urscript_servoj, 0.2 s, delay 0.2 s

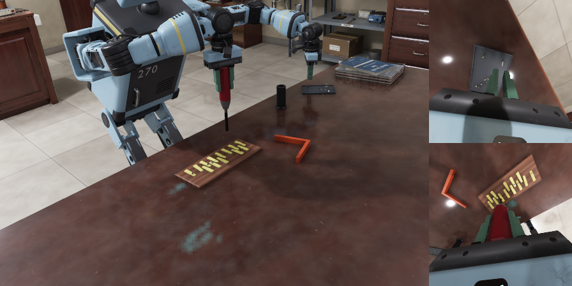R joints 129 15 -82 77 -83 102 -96, 554 -55 267, 0 -1 -100, -35 -94 1, 33. L joints 109 87 -92 83 -88 78 -144, 408 634 61, -1 -1 -100, -65 76 0, 11. Torso joints 376. Base. Camera 1437 -889 731, -66 58 -48, 69 72 -8
servoj([2.2507, 0.2584, -1.4318, 1.3397, -1.4490, 1.7887, -1.6786]) # right
rq_move(178) # right
servoj([1.8974, 1.5218, -1.6143, 1.4453, -1.5408, 1.3612, -2.5201]) # left
rq_move(228) # left
set_torso([0.376])
set_base([0.000, 0.000, 0.0000])

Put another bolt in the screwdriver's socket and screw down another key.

servoj([2.2525, 0.2580, -1.4307, 1.3394, -1.4478, 1.7908, -1.6780]) # right
rq_move(254) # right
servoj([1.8736, 1.5221, -1.6255, 1.4348, -1.5411, 1.3135, -2.5375]) # left
rq_move(221) # left
set_base([0.000, 0.000, -0.0001])
